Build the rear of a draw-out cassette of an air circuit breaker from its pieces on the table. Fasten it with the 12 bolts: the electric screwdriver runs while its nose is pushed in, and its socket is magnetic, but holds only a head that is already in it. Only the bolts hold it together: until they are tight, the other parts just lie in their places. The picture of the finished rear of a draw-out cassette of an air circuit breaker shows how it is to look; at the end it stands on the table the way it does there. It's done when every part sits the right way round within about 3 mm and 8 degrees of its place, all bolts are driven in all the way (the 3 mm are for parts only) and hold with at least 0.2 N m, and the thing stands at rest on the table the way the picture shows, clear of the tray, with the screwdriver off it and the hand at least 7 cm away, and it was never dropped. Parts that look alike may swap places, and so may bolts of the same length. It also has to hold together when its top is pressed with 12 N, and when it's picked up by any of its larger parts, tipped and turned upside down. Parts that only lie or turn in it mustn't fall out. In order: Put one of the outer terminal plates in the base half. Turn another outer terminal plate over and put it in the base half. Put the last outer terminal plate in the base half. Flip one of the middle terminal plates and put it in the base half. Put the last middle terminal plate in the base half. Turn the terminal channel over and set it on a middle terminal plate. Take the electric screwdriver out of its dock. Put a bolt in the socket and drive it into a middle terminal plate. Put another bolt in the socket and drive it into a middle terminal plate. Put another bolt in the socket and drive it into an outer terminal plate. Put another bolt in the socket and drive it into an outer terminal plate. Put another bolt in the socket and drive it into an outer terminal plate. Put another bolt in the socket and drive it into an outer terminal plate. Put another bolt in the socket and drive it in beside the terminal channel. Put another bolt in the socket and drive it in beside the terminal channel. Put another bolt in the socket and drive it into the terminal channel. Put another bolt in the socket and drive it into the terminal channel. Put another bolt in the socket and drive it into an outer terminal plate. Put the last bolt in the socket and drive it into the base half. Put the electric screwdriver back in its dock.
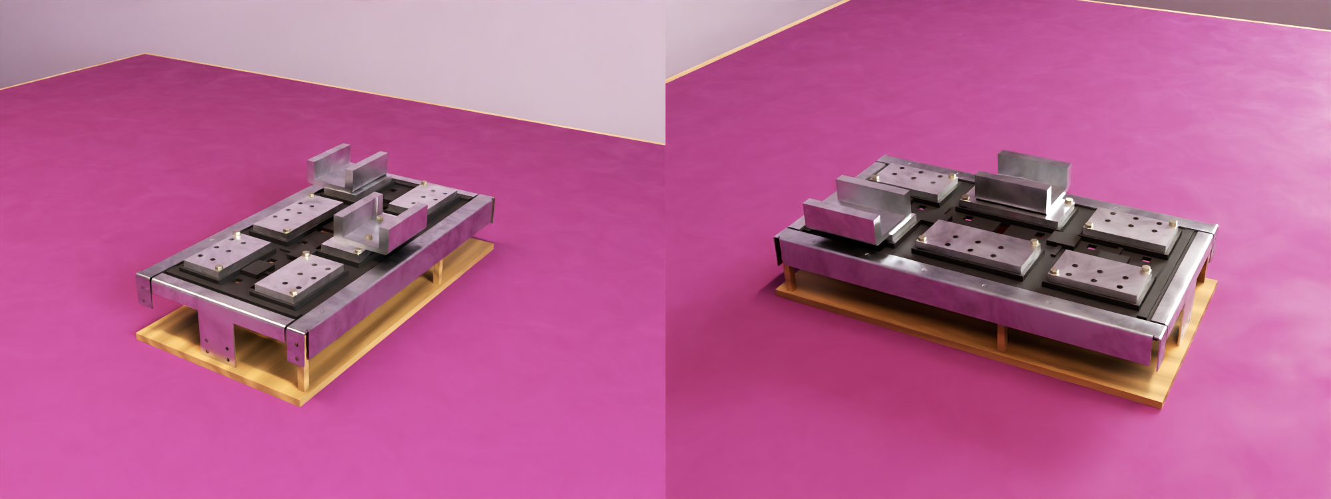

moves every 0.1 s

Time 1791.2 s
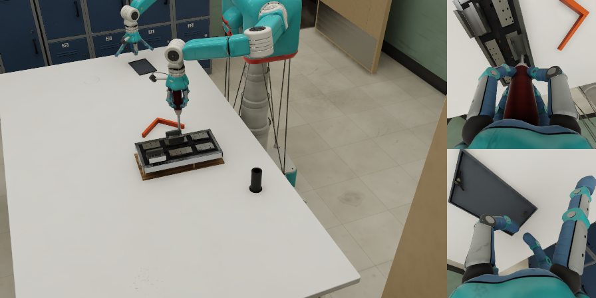C538 R387794831500600500461500592013t500486611i593500611m500513611r407500611e438712875 L458751647499600500428499569026t500521622i519500622m500481622r481500622e530685641

Lt501471481i461499469m503539467r536499471
Lt501471481i461499469m503539467r536499471
Lt501471481i461499469m503539467r536499471
Lt501471481i461499469m503539467r536499471
Lt501471481i461499469m503539467r536499471
Lt501471481i461499469m503539467r536499471
Lt501471481i461499469m503539467r536499471
Lt501471481i461499469m503539467r536499471
Lt501471481i461499469m503539467r536499471
Lt501471481i461499469m503539467r536499471
Lt501471481i461499469m503539467r536499472
Lt501471481i461499469m503539467r536499472
Lt501471481i461499469m503539467r536499471
Lt501471481i461499469m503539467r536499471
Lt501471481i461499469m503539467r536499472
Lt501471481i461499469m503539467r536499472
Lt501471481i461499469m503539467r536499472
Lt501471481i461499469m503539467r536499472
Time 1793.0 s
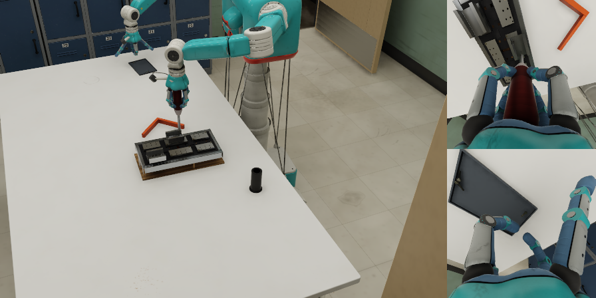C538 R387794831500600500461500592013t500486611i593500611m500513611r407500611e438712875 L458751647499600500428499569026t500521622i519500622m500481622r481500622e530685641

Lt501471481i461499469m503539467r536499472
L501498500t501471481i461499469m503539467r536499472
L501499500t501471481i461499469m503539467r536499472
L502502500t501471481i461499469m503539467r536499472
L502503500t501471481i461499469m503539467r536499472
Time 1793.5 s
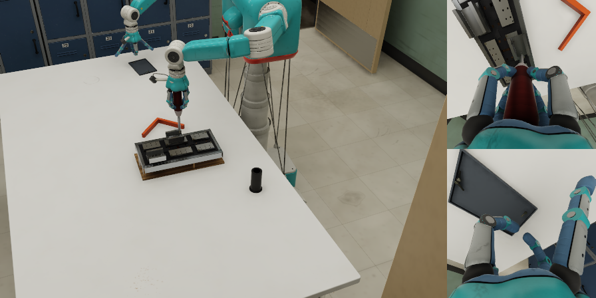C538 R387794831500600500461500592013t500486611i593500611m500513611r407500611e438712875 L458753647499600500428499569026t500521622i519500622m500481622r481500622e530686641

L502504500500500501500t501471481i461499469m503539467r536499472
L501504500t501471481i461499469m503539467r536499472
L501503500t501471481i461499469m503539467r536499472
L501501501t501471481i461499469m503539467r536499472
Lt501471481i461499469m503539467r536499472
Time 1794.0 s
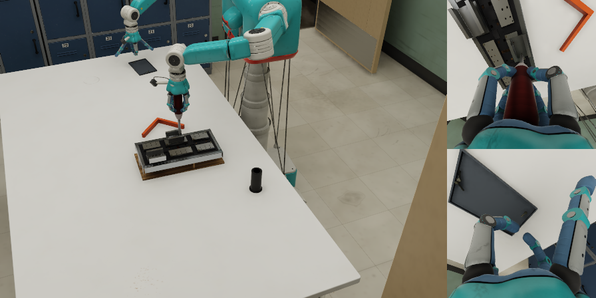C538 R387794831500600500461500592013t500486611i593500611m500513611r407500611e438712875 L459756647498600500428499569026t500521622i519500622m500481622r481500622e530687641

Lt501471481i461499469m503539467r536499472
Lt501471481i461499469m503539467r536499472
Lt501471481i461499469m503539467r536499472
Lt501471481i461499469m503539467r536499472
L501497500t501471481i461499469m503539467r536499472
Lt501471481i461499469m503539467r536499472
Lt501471481i461499469m503539467r536499472
Lt501471481i461499469m503539467r536499472
Lt501471481i461499469m503539467r536499472
Lt501471481i461499469m503539467r536499472
Lt501471481i461499469m503539467r536499472
Lt501471481i461499469m503539467r536499472
Lt501471481i461499469m503539467r536499472
Lt501471481i461499469m503539467r536499472
Lt501471481i461499469m503539467r536499472
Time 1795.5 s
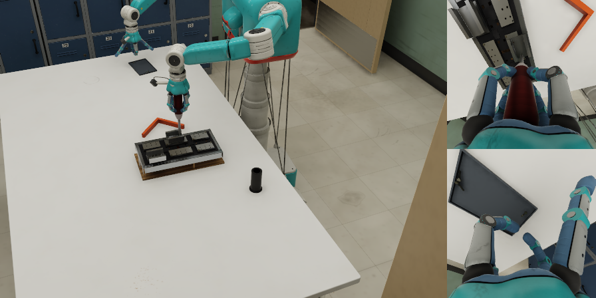C538 R387794831500600500461500592013t500486611i593500611m500513611r407500611e438712875 L459755647498600500428498569026t500521622i519500622m500481622r481500622e531687641

Lt501471481i461499469m503539467r536499472
Lt501471481i461499469m503539467r536499472
Lt501471481i461499469m503539467r536499472
Lt501471481i461499469m503539467r536499472
Lt501471481i461499469m503539467r536499472
Lt501471481i461499469m503539467r536499472
Lt501471481m503539467r536499472
Lt501471481m503539467r536499472
Lt501471481m503539467r536499472
Lt501471481m503539467r536499472
Lt501471481m503539467r536499472
Lt501471481m503539467r536499472
Lt501471481m503539467r536499472
Lt501471481m503539467r536499472
Lt501471481m503539467r536499472
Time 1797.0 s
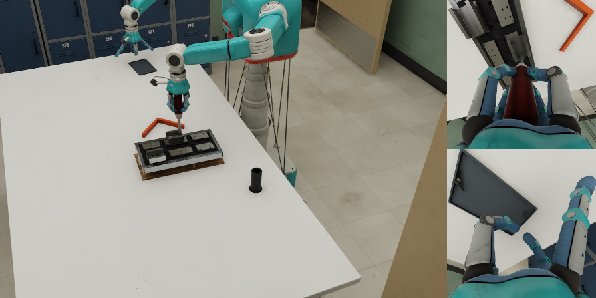C538 R387794831500600500461500592013t500486611i593500611m500513611r407500611e438712875 L459755647498600500428498569026t500521622i519500622m500481622r481500622e531687641

Lt501471481m503539467r536499472
Lt501471481m503539467r536499472
Lt501471481m503539467r536499472
Lt501471481m503539467r536499472
Lt501471481m503539467r536499472
Lt501471481m503539467r536499472
Lt501471481m503539467r536499472
Lt501471481m503539467r536499472
Lt501471481m503539467r536499472
Lt501471481m503539467r536499472
Lt501471481m503539467r536499472
Lt501471481m503539467r536499472
Lt501471481m503539467r536499472
Lt501471481m503539467r536499472
Lt501471481m503539467r536499472
Lt501471481m503539467r536499472
Lt501471481m503539467r536499472
Lt501471481m503539467r536499472
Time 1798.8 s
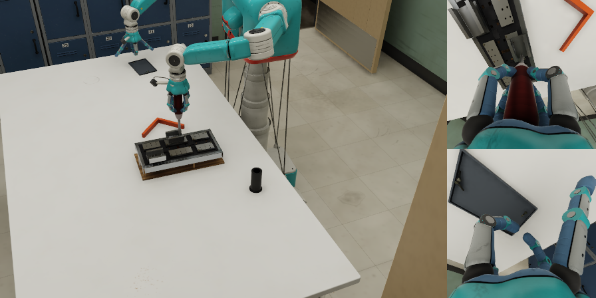C538 R387794831500600500461500592013t500486611i593500611m500513611r407500611e438712875 L459755647498600500428498569026t500521622i519500622m500481622r481500622e531687641

Lt501471481m503539467r536499472
Lt501471481m503539467r536499472
Lt501471481m503539467r536499472
Lt501471481m503539467r536499472
Lt501471481m503539467r536499472
Lt501471481m503539467r536499472
Lt501471481m503539467r536499472
Lt501471481m503539467r536499472
Lt501471481m503539467r536499472
Lt501471481m503539467r536499472
Lt501471481m503539467r536499472
Lt501471481m503539467r536499472
Lt501471481m503539467
Lt501471481m503539467
Lt501471481m503539467
Lt501471481m503539467
